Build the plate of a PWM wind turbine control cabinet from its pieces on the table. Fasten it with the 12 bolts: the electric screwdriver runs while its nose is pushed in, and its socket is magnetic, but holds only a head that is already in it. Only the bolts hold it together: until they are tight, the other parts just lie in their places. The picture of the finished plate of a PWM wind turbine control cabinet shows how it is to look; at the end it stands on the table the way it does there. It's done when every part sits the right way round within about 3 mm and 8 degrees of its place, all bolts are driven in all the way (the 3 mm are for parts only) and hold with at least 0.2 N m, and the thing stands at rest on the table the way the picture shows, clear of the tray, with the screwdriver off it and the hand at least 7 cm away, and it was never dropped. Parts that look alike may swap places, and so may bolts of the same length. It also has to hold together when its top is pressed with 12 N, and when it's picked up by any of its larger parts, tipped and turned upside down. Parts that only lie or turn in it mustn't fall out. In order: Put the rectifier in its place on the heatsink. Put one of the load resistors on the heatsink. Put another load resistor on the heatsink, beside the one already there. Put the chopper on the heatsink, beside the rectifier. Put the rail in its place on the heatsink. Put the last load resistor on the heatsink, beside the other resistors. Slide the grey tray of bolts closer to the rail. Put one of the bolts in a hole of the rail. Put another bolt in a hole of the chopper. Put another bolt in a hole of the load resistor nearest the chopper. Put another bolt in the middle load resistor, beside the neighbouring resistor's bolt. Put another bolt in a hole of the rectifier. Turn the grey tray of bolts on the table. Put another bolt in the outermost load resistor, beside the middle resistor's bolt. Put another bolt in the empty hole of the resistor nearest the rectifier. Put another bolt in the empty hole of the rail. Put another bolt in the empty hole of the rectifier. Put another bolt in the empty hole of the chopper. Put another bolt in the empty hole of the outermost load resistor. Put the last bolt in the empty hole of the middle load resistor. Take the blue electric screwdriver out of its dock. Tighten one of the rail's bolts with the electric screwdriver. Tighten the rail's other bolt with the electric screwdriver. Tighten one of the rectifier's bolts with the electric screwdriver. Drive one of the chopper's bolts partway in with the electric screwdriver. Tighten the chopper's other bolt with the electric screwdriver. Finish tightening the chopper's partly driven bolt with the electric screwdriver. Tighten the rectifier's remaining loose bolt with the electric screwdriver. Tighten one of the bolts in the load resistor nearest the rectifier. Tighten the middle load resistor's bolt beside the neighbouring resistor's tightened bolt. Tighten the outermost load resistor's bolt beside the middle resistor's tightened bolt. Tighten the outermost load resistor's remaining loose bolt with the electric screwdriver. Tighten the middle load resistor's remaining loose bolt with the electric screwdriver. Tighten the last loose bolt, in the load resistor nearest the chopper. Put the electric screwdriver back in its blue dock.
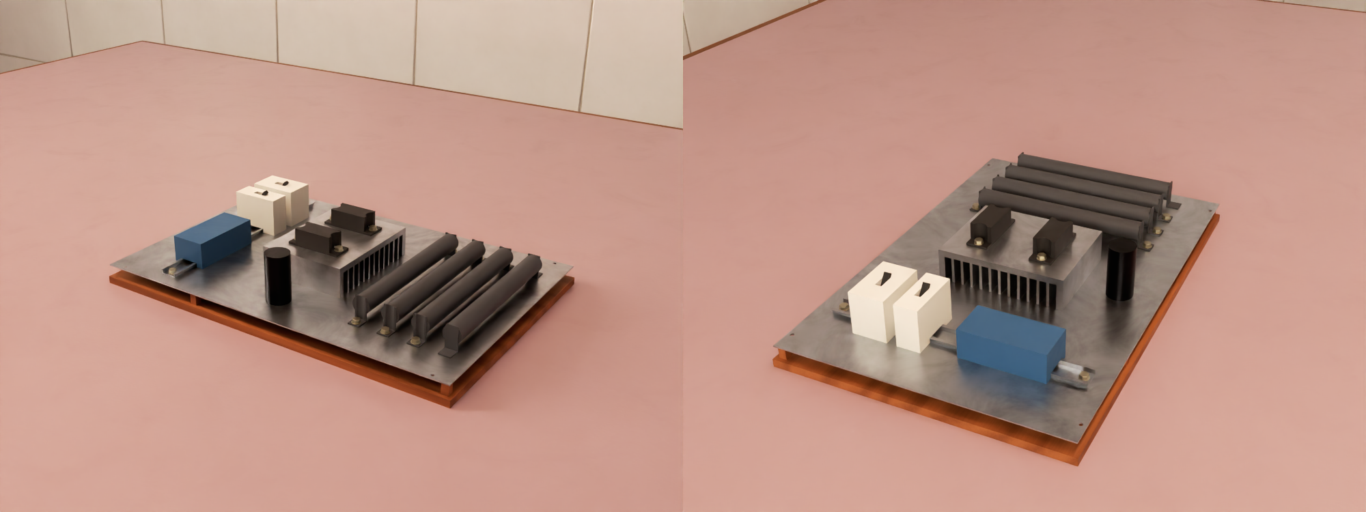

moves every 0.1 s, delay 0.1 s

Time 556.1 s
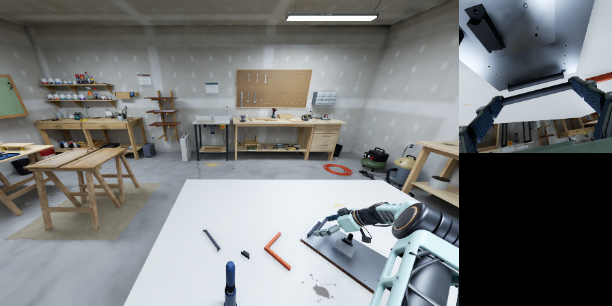C521 R618657400461577550422501437134e600560306

R500514500
R500513500
R499512500
R500509500500500500500
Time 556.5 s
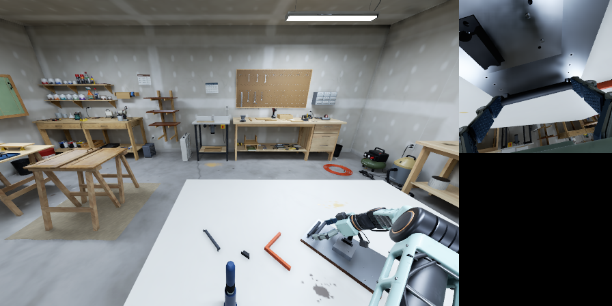C521 R618663400461577550422501437134e601564307

R500506499
hold
R500500500
hold
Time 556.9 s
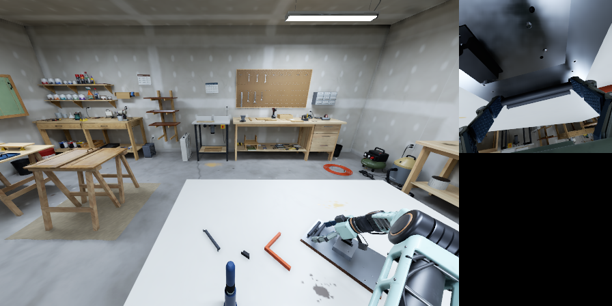C521 R617666400461577550422501437134e601566307

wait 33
R500500500
R500501500
hold
R500500500500500500515
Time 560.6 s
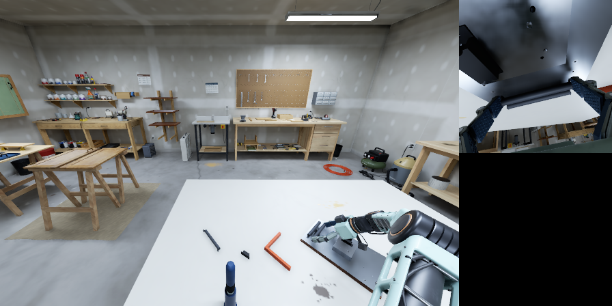C521 R617667400460577549422501437134e601566307

hold
hold
hold
hold
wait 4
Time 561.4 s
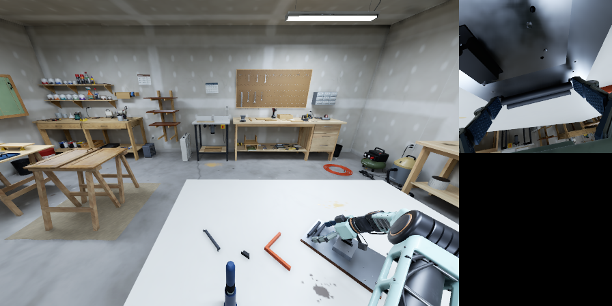C521 R617667400461577549422501437138e601566307

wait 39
R500498499
R500495499
R500491500
R499488500
R497485500500499499500
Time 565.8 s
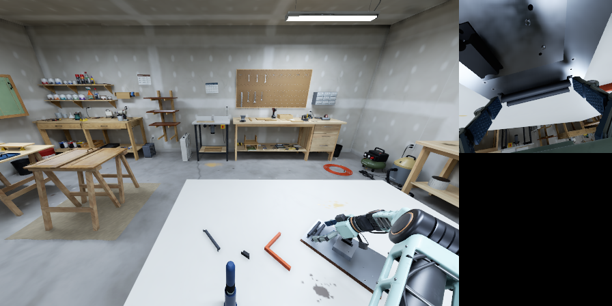C521 R617664400461577550422501437138e601564307

R493482500500498498460
R485481499500496497460
R475481499500493495460
R465483499500491492460
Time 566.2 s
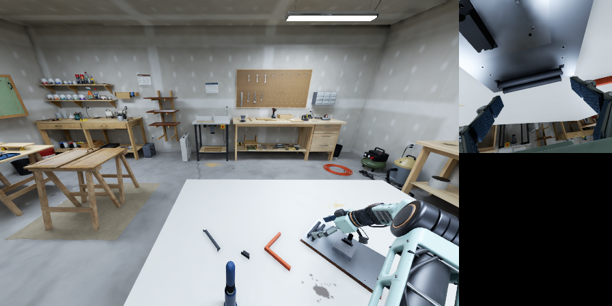C521 R614657399461578549425503434126e598557306

R457486499500489490460
R453490498500488490460
R452494498500487490460
R451497498499486490474
